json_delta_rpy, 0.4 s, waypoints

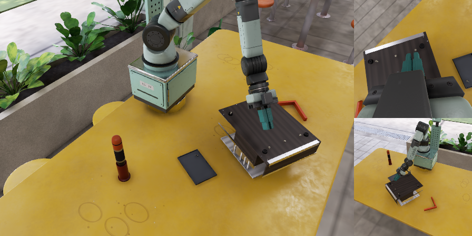R 533 -108 208, 56 -42 -71, -60 -80 -1, 6. Camera 673 -879 911, -42 60 -68, 82 57 0

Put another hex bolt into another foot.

{"arm": {"position": {"x": 86.7, "y": 83.0, "z": 20.2}, "rotation": {"roll": -13.5, "pitch": -17.3, "yaw": -12.1}, "grip": 0.00}}
